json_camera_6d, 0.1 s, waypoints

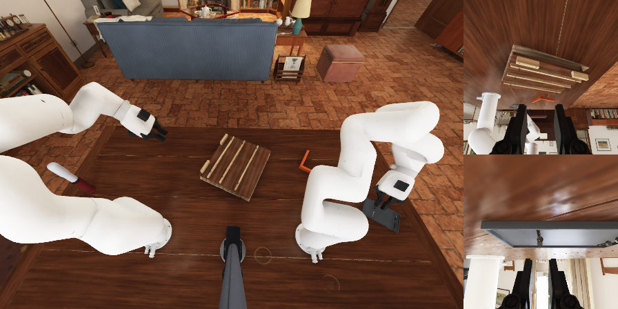R 677 219 762, -45 88 16, 81 47 -34, 17. L -312 -90 744, 64 47 61, 3 -81 59, 30. Camera 799, 0 -59 -81
{"right": {"position": [0.677, 0.219, 0.762], "rotation": [0.377, 0.027, 0.926, 0.811, 0.474, -0.343], "gripper": 0.017}, "left": {"position": [-0.312, -0.090, 0.744], "rotation": [-0.767, 0.361, 0.530, 0.028, -0.807, 0.590], "gripper": 0.030}}

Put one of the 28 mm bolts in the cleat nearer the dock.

{"right": {"position": [0.671, 0.229, 0.762], "rotation": [0.372, 0.020, 0.928, 0.814, 0.473, -0.337], "gripper": 0.017}, "left": {"position": [-0.312, -0.090, 0.744], "rotation": [-0.769, 0.358, 0.529, 0.030, -0.807, 0.590], "gripper": 0.030}}
